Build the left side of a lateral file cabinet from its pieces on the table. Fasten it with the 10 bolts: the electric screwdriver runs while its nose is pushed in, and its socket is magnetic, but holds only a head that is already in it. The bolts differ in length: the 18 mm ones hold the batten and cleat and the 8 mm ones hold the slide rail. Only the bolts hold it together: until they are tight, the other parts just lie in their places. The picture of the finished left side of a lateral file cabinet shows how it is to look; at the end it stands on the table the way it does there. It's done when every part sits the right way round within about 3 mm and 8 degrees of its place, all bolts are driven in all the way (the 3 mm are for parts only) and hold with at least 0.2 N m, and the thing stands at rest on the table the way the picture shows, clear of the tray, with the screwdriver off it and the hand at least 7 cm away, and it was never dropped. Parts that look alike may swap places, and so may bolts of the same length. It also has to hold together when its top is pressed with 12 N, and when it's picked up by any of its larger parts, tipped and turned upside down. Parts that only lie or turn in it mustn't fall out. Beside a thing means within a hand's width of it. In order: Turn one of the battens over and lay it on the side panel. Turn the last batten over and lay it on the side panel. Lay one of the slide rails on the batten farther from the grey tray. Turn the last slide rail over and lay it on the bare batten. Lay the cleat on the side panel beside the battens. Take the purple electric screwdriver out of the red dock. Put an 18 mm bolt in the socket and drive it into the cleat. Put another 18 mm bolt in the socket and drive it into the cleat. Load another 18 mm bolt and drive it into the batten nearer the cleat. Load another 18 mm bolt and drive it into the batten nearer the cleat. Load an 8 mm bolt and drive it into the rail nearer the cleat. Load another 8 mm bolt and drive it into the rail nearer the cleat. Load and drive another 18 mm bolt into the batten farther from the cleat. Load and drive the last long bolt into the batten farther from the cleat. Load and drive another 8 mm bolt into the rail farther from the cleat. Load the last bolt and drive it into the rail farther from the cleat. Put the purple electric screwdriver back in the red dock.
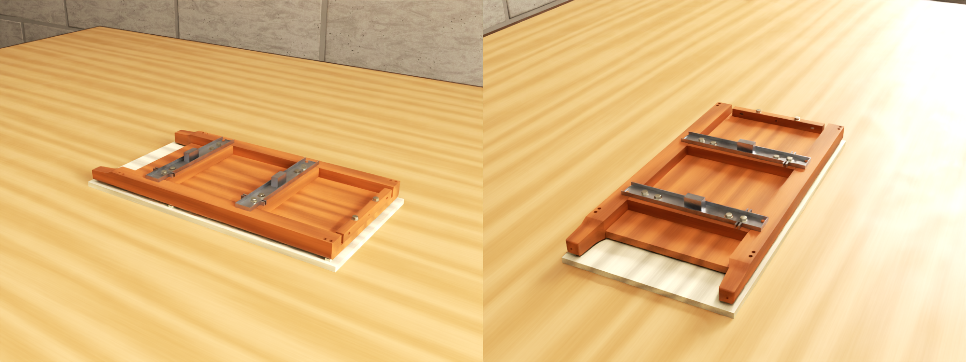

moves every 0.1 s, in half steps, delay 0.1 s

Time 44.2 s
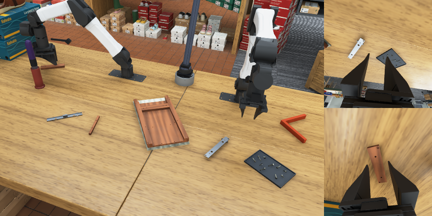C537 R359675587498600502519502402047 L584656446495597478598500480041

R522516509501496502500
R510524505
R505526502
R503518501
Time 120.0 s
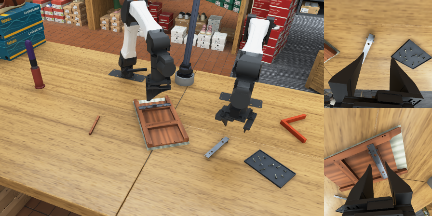C537 R487663487504600498506502600034 L569663436496600491588499453067

R393482504494584496496 L445540488513528493500
R393484509494588494500 L460532495509520495500
R393488515492588494500 L474524499507512495500
R396490524492588496500 L487512498
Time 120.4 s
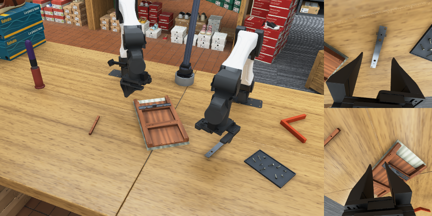C537 R466660487504600491560505580033 L558670433500600500577500436072

R398490530492590494500 L493506498
R404490534492590494500 L497502499500502500500
R407490537492590494500
R415490541492588494500
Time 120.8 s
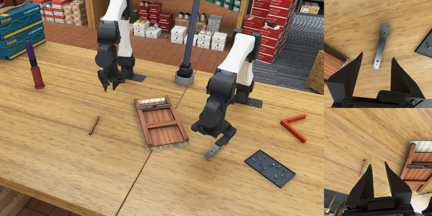C537 R446658492499599485595506530033 L556672433500600501576501435072

R424492542490584495500
R435494538490572495500
R448494532492558496500
R462494524493544498500
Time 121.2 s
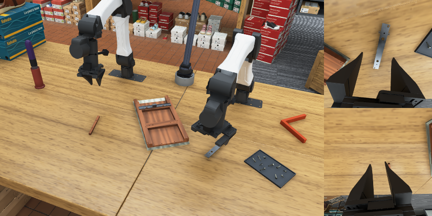C537 R430657500493598481597502474033 L556672433500600501576500435072

R476496517496530499500 L501502502
hold
hold
R498498501498502501500
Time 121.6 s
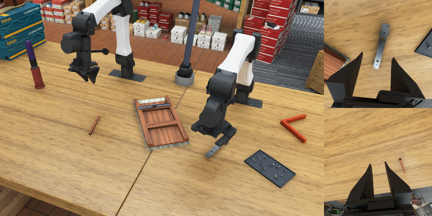C537 R425656503490598480589500453033 L556672433500600501576500435072

hold
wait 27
L501502502502500499484
L490506489495500504500
L471512466487500511469
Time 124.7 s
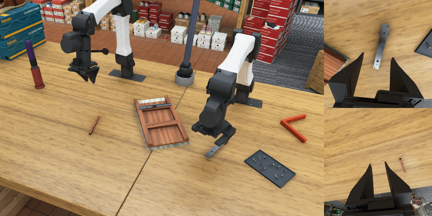C537 R425656503489597480588500453033 L556672433500600501576501435058

L464516451483498517500
L458518449481498517500
L466520459483500517500
L484526472
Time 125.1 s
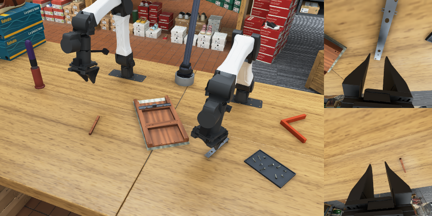C537 R425656503489597480588500453033 L549674424489599489577501436037

L493532492497500503500
L497532499501500502503
L503526501
L500514500500500500496
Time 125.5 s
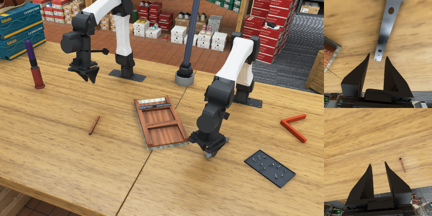C537 R425656503489597480588500453033 L547680422486598486577502436040

hold
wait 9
L503504501502500499464
hold
hold
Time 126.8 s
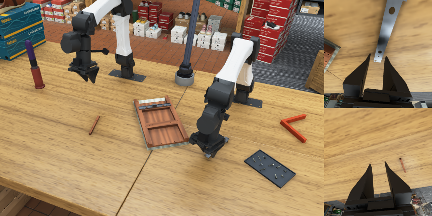C537 R425656503489597480588500453033 L547680421486598486577501436036

L500504500
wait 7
R509496495492496501500 L500486500
R521494486481488500503 L500460500500500500500
R532488478469478503500 L477446508501492510500
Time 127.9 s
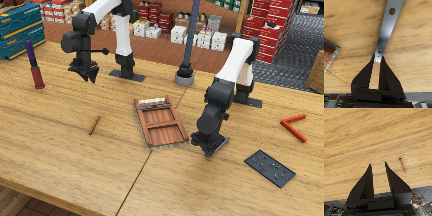C537 R425656503490597478589499454033 L547679422487598486576501436017

R545484471461468503494 L442442521506482523500
R553480470455464504500 L412446534510474533500
R558478471453462504494 L400452540512472538500
R559474475453460506500 L397456550519472540500
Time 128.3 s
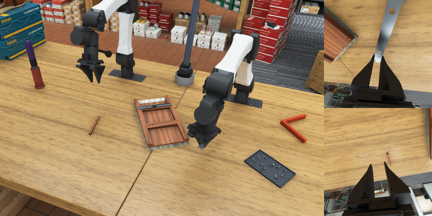C537 R433653498494588454596492473030 L538671426476596489582514444017

R560472478454460508500 L401456555522472539500
R560472485454460508500 L405460560530474536500
R562472489453458511497 L406464563536474534500
R561470493453458511507 L407464567541476530500
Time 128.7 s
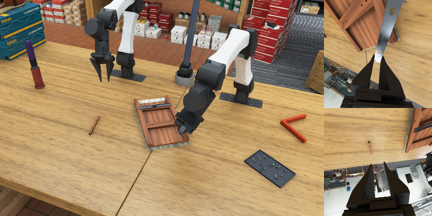C537 R445648493507569428600493503029 L518663436454589497584543465017

R561470497453460511500 L409464573546478528500
R563472503453460512500 L411460578550480527500
R565474509454458514500 L416460581555482523500
R565476515452460515500 L423462583562484518500
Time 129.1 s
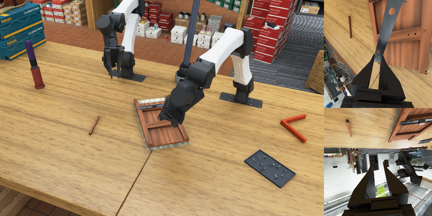C537 R457641493525544414595506530026 L500657450437576514577564495017

R562478518452462515497 L430464583568486512500
R554480519458466513500 L438474582572490504500
R543484519465472510500 L445486579572494500500
R534488518474478509500 L456494567566496495500
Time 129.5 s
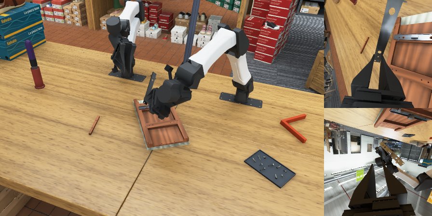C537 R469637496544520413583528548023 L486650466429559537570564532017

R526492514479484507500 L466498555557500492500
R516494509487490505500 L478498540542502493500
L485500531530502496500
L492498518518500498500
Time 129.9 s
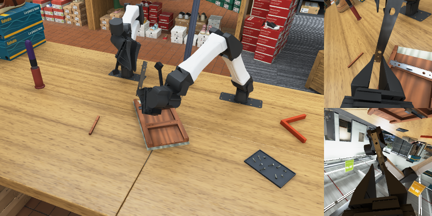C537 R474635499553510416576539552023 L479649477431545556572543554017

L495500510510500499500
hold
hold
hold
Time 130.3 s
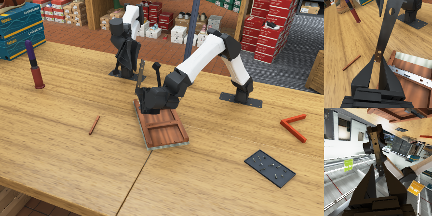C537 R474635499553510416576539553023 L478649479431542559572539557017

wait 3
R504500499
R512502485
R518502468
R522508460498500501500
R523508462
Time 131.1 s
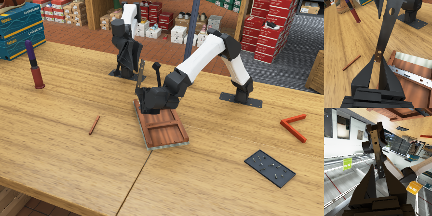C537 R477635495554510416575540553023 L478649479431542559572539557017

R519504470
R515504476
R509502484
hold
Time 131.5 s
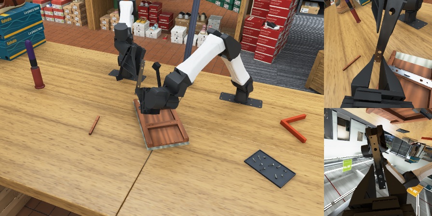C537 R480637489553510416575540553023 L478649479431542559572539557017

hold
R501492497
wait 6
R499488498
R499482498
hold
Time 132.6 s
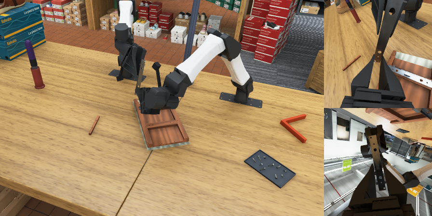C537 R480636489553510416575540553023 L478649479431542559572538557017

hold
R500496500
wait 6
R501498502
R499500504
R499504504
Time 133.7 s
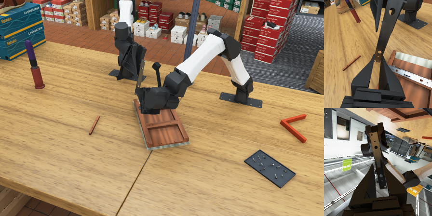C537 R481635489554509416575540552023 L478649479431542559572538557017

hold
hold
hold
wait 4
R501504502502500499477
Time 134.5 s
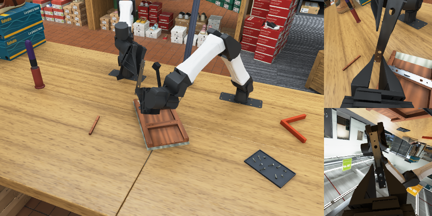C537 R481635489554509416575541552023 L478649479431542559572538557017

hold
hold
hold
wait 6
L501502504503502501515
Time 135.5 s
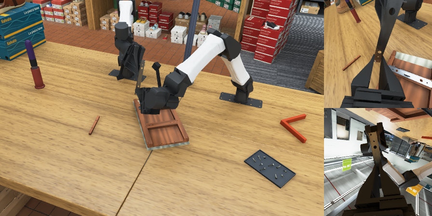C537 R481635489554509416575540553006 L478649479431542559572538557017

L501502504503502501513
hold
L499502504
L506498498502502499503
L516490486502500499500
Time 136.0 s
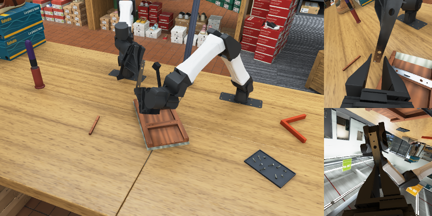C537 R481635489554509416575540553006 L478649479431541559572539557030

L526482478502500499505
L535476468
L532476470499500503500
L517482481
